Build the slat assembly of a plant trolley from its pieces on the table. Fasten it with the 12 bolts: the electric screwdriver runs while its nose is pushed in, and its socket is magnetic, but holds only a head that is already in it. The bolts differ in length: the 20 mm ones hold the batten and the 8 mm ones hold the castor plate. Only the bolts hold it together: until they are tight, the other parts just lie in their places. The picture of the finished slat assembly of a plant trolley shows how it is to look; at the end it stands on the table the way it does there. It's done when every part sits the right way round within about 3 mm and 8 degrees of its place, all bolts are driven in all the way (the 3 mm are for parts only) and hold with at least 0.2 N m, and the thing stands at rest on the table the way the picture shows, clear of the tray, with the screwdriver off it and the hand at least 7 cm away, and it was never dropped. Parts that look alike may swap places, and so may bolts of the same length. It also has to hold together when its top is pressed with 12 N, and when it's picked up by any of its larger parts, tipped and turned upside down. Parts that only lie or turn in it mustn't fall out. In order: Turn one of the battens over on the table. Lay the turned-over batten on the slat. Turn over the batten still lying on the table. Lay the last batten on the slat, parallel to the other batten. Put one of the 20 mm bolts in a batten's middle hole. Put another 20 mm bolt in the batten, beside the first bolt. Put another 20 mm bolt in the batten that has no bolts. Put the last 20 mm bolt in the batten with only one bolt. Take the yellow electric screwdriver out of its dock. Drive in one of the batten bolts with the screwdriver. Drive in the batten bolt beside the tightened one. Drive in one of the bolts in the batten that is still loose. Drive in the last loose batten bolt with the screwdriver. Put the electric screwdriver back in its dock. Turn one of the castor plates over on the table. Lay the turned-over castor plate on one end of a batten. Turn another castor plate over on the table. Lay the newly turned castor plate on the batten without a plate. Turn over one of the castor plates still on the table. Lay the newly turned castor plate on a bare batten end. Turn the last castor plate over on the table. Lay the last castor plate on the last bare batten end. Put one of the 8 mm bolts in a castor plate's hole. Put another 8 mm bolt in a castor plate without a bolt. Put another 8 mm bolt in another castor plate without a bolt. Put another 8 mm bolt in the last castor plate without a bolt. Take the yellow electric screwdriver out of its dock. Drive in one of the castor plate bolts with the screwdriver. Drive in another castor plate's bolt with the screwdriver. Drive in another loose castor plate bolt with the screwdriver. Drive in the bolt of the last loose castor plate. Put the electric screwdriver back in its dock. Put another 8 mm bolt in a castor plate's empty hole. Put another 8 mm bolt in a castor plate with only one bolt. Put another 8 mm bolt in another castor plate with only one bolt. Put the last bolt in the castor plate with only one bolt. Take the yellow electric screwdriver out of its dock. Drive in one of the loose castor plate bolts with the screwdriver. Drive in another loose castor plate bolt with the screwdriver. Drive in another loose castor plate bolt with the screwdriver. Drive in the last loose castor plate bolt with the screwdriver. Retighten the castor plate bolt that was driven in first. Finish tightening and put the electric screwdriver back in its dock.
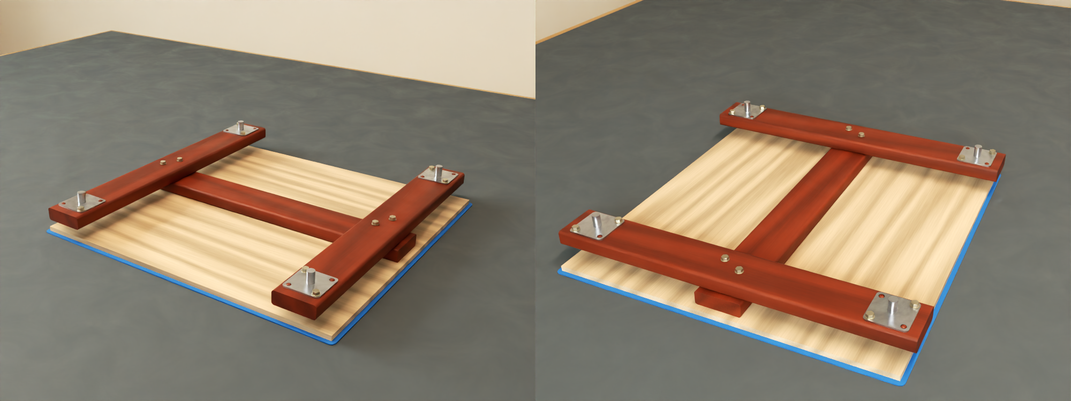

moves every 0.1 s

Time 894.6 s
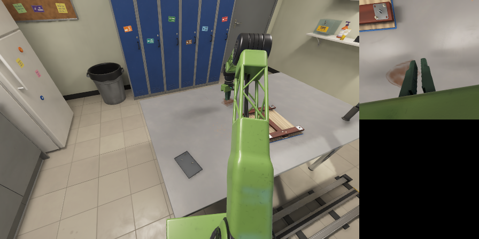C543 R599670493508598482411499455011e575548407 E495542

B510465570
B507462574
B505459577
B504458578
B501458578
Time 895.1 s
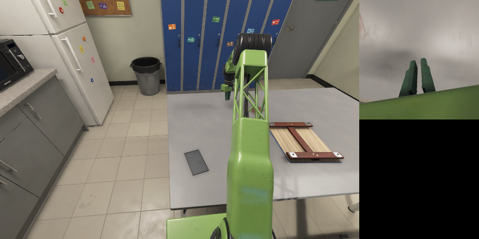C543 R599671492508598482411499455011e575548407 E495542

B498460577
B496461575
B494463571
B493466566
B492470561
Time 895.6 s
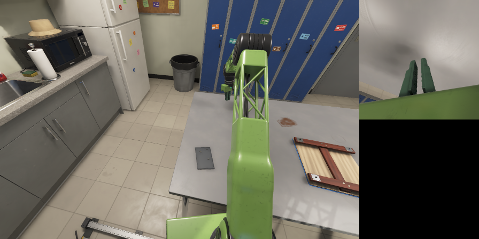C543 R599670493508598482411499455011e573548407 E495542

B491475555
B492479547
B493483538
B493487529
B495491520
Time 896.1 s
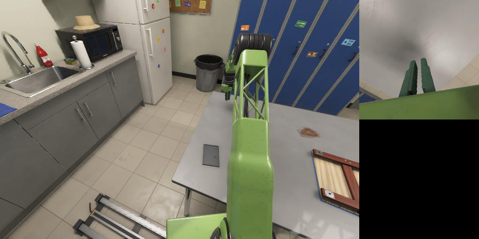C543 R599670492508598482411499455011e574548407 E495542

B498495511
hold
hold
hold
hold
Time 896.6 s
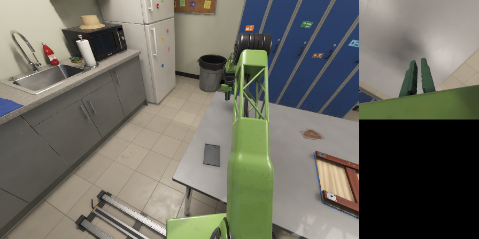C543 R599670493508598482411499455011e575548407 E495542

hold
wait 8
R498499496499496500500
R495499489497491500503
R492498480494484500500
R489498473492477499503
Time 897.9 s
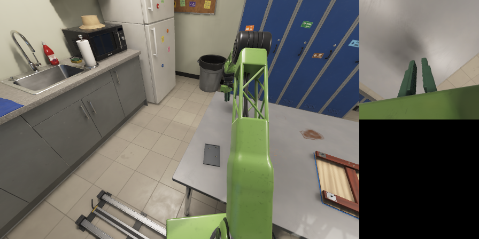C543 R597670488510597478418496443014e573546405 E495542

R486497469491474499500
R485498468490473500500
R486498468489473501500
R486498468488474501503
R486499469488474501500
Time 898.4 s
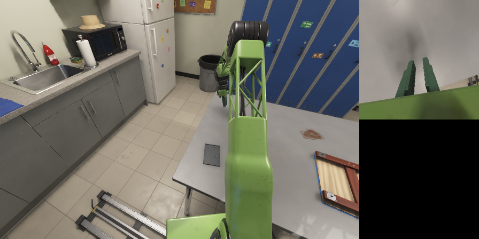C543 R590669472522593470452484414019e564537401 E495542

R487499469488474501500
R487499469487474502500
R487500471486474502504
R487501471486475502500
R487502471486475502500
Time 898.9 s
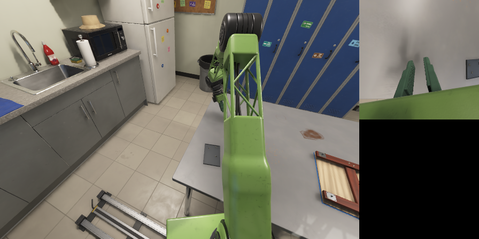C543 R581669453538585463504458409023e554531397 E495542

R488502471485475503500
R487501472485476503503
R487501472485476503500
R487502472484476503500
R488503473484477503500
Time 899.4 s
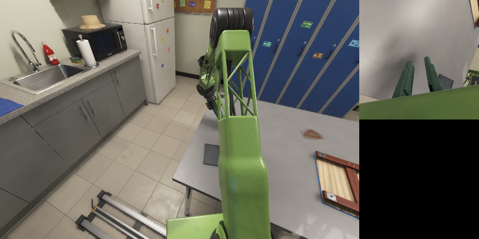C543 R574671437552576461546437437026e544528394 E495542

R488504473483477503503
R488504473483477503500
R488504474483478503500
R488504474482478503500
R488504474481478503500
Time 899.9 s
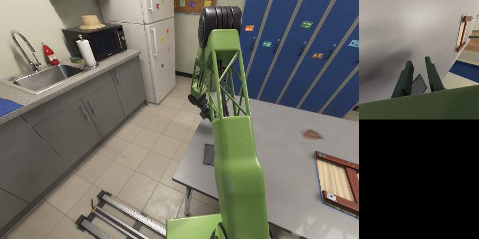C543 R567673422565567464568428486029e534527393 E495542

R488504474481478503500
R489503474482479503504
R489503475481479502500
R489504476480479502500
R489506477480480502497
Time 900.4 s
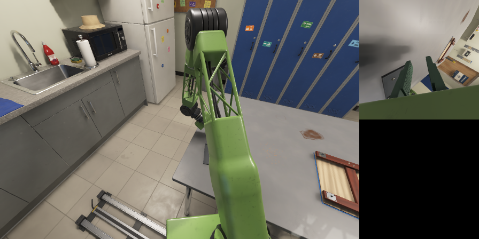C543 R561675407576558470565436542032e522528392 E495542

R489506477480480502500
R489506478480480502500
R489506479479480501500
R488506479479480501500
R487507478479481500500
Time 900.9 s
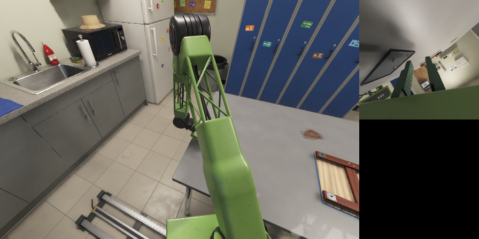C543 R555679395584550481541464584030e508532392 E495542

R488507478479482500500
R489508480479482500500
R491506483483485500500
R493505488488490500500
R497503494493494500500
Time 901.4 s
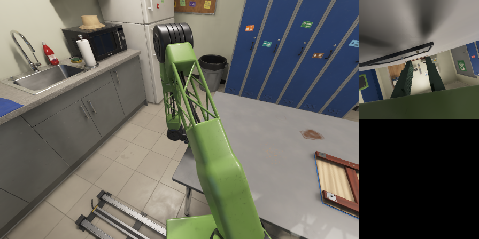C543 R550682385589545490514494599030e495538392 E495542

R499501498497498500500
hold
hold
hold
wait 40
R501496500500505500500
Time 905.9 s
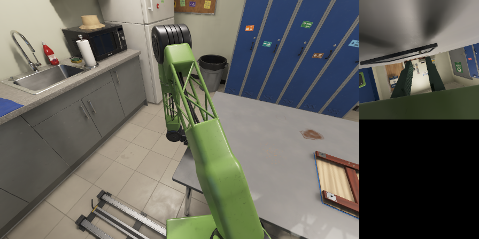C543 R549682384589545491511498599030e494539392 E495542

R501492500500511500500
R502494500500517500500
R501499501500521500500
R500505501499518500500
R499508500499513500500
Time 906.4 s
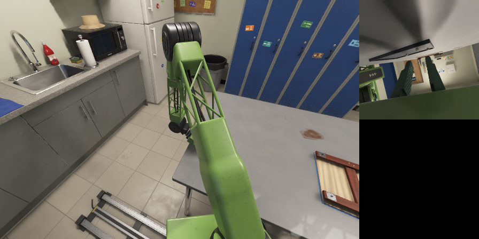C543 R549681385582544465540499592030e503538395 E495542

R499506500500507500500
R501502500
hold
hold
hold
hold
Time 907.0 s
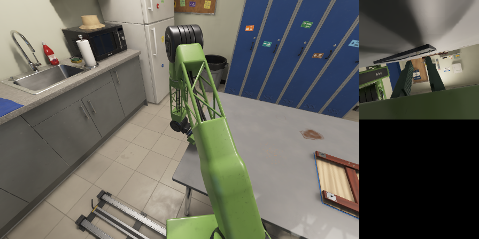C543 R549682385580544459546499589030e505540397 E495542

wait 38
R500501500500501500487
R502504499
R505507498500502500484
R505507499
R503506500
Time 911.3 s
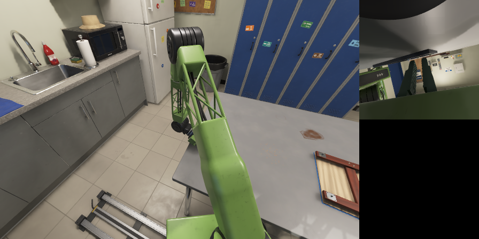C543 R551685384579544458548499588014e507542399 E495542

R501504499
R501504500
R501503500
R501503500
R501502500
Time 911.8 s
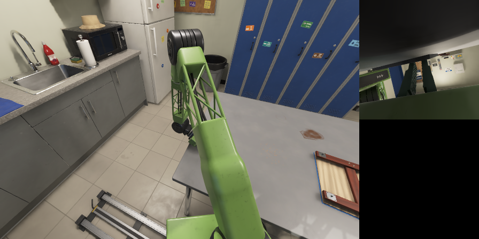C543 R551687384579544458548499588013e507544401 E495542

hold
hold
hold
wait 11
R501502500500501500493
R501502500500501500493
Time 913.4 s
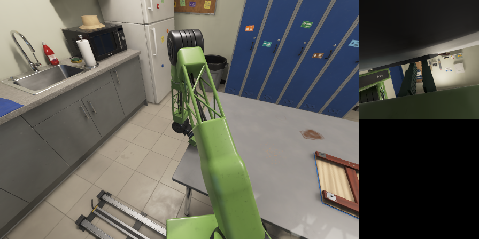C543 R551687384579544457548499587008e507544401 E495542

hold
hold
hold
hold
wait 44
R501499500
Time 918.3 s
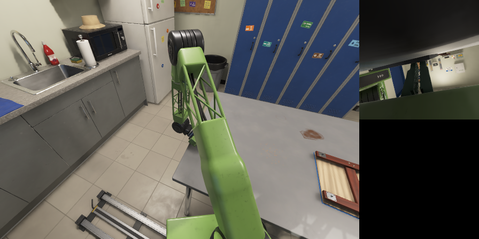C543 R552687384579544457549499587006e507544401 E495542

R501494500
R500489500
R500489500
R500492500
hold
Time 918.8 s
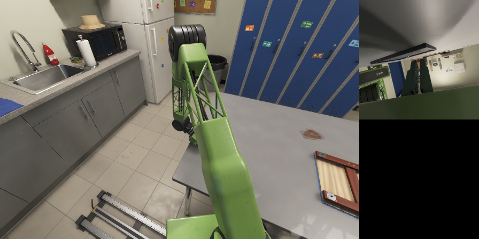C543 R552682384579544457549499587006e508540398 E495542

hold
hold
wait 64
R500501500
R499507500
R498512500
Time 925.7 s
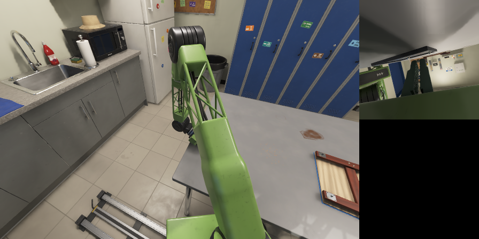C543 R551684384579544457549499587006e508541399 E495542

R499510500
R500505500
hold
R500501500
hold
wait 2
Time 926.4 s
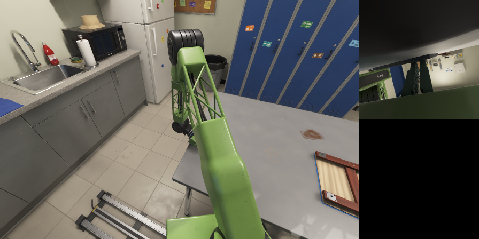C543 R551687384579544457549499587006e507544401 E495542

R500500500500500500507
hold
hold
R500497500
R500491501500500500516
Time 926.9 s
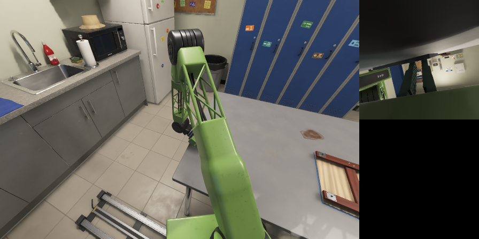C543 R551686384579544457549499587013e507543400 E495542

R498486501
R496485502501499500500
R495492502
R496503500
R498507500
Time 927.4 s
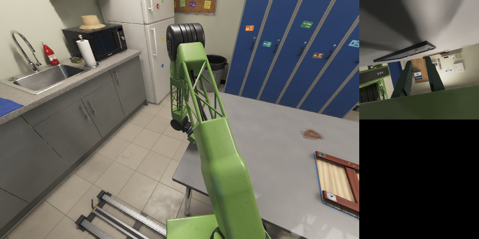C543 R550681385579545458548498588029e506539397 E495542

R499503500
hold
hold
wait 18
R500500500500499500488
R502503499499500500500
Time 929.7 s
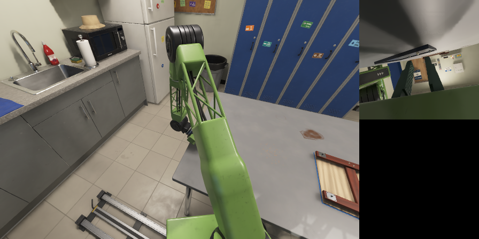C543 R549683385579545458547498588028e506540397 E495542

R504507498499502500486
R505508499500502501500
R504506499
R502504499
R501504500
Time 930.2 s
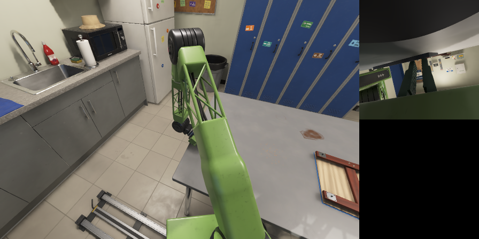C543 R551686384578545456549499587014e508543400 E495542

R500503499
R500504500
hold
hold
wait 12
R500503500500500500493
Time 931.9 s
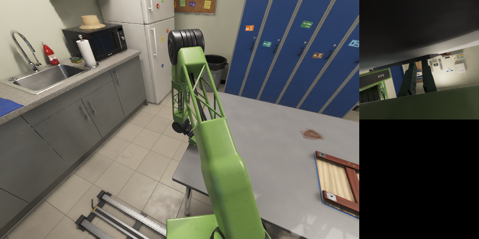C543 R551687384578544456549499587014e507544401 E495542

R500503500500500500493
R500503500500500501493
R500502500500500501493
hold
hold
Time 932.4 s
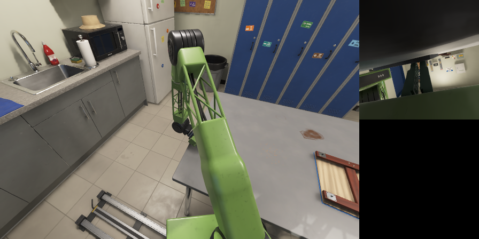C543 R551687384578544456549499587006e507544401 E495542

R500500500
R500495500
R500490500
R500488500
R501491500
